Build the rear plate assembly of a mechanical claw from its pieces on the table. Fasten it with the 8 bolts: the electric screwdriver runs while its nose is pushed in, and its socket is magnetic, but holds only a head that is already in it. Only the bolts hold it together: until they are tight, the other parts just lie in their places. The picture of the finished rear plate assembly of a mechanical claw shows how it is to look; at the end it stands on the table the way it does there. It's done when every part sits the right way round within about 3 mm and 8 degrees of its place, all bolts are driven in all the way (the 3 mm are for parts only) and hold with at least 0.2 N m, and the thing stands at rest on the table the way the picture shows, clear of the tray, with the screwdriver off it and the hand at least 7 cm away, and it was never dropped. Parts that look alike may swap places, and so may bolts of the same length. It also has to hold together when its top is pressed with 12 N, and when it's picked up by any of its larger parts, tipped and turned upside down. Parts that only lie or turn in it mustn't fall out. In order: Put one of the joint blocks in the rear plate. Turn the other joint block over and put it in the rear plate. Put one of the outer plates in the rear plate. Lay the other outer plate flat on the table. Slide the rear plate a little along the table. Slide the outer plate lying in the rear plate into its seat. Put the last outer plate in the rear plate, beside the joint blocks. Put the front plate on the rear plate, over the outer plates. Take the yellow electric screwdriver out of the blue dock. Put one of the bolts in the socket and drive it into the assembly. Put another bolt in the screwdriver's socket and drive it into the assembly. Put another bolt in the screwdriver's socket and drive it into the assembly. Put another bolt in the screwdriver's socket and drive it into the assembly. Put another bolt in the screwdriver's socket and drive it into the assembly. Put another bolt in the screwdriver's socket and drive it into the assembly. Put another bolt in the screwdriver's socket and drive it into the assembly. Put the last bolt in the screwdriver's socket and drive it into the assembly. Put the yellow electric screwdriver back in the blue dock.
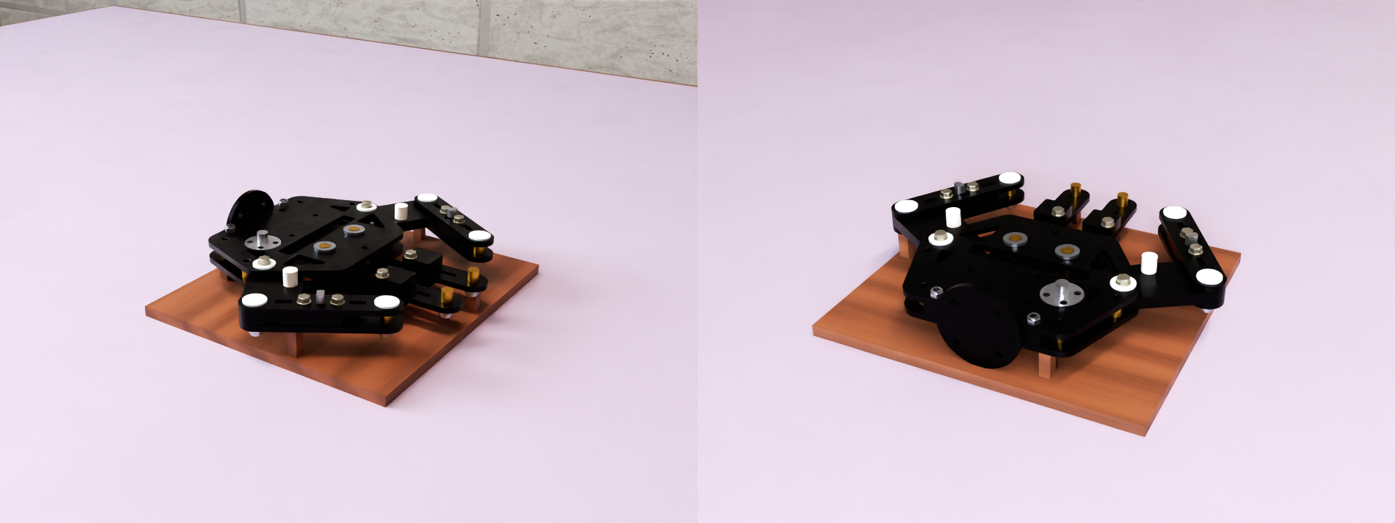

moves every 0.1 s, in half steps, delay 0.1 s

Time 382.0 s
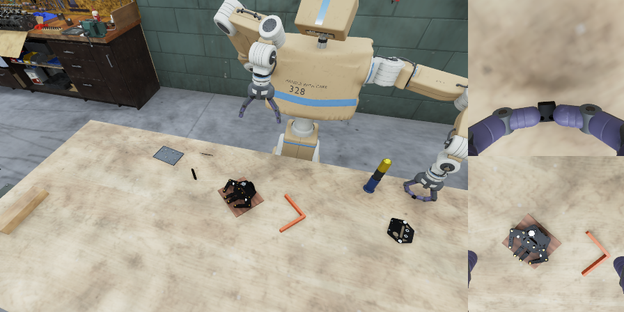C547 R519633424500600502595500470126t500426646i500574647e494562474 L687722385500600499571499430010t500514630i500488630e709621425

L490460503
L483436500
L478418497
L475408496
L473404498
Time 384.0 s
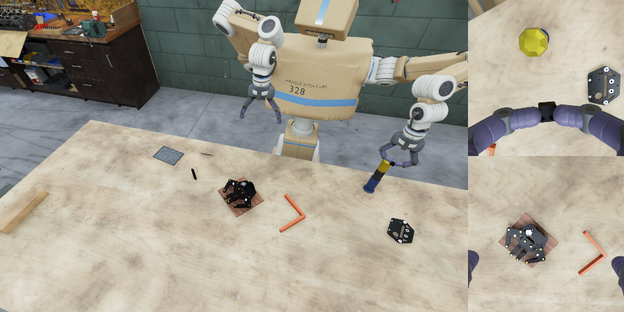C547 R520636423505600498597495475118t500431648i500566649e490563475 L634666388501600500577499436010t500514630i500488629e680582414

R546554491469466468500t500532504i500452501 L406494518498494501500
R556562488460460463500t500518501i500472499 L410498517
R560566487454460462500t500518496i500475493e410580507 L410506517501496502500
R562568486451462464500t500515493i500486491 L416524515
R565570484446460465500t500521490i500481487 L421542514500498503500e423520480
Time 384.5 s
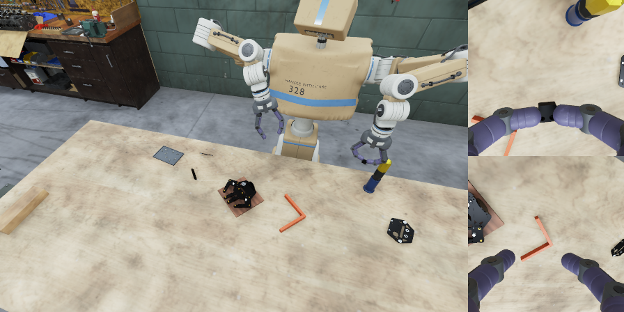C547 R535652418538588472592465515032t500468648i500516646e468580476 L610668392501600500579499439010t500514630i500488629e660582409

R561568482443464468500t500512494i500493494 L427554512
R563570480440468470500t500505495i500500496 L432562509
R566572481438470471500t500498497i500507499 L433566508t500495497
R564574482435474474500t500494497i500509496e480658490 L439568506
R564576485432480476500t500494493i500516493 L448558504e438542494
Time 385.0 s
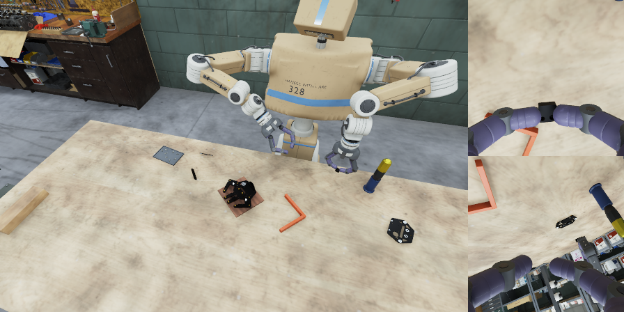C547 R553670412568554451571464560019t500477640i500513638e458613472 L592684394501600500579499439010t500514630i500488629e641592404

R568578487430484477500t500496491i500512493 L460544503
R565574484433490480500t500501493i500506495 L476524501
R566576481438494481500t500503495i500499498
R564554475449498486500t500496505i500493498 L501500502
R562540473463500490500t500496507i500484493
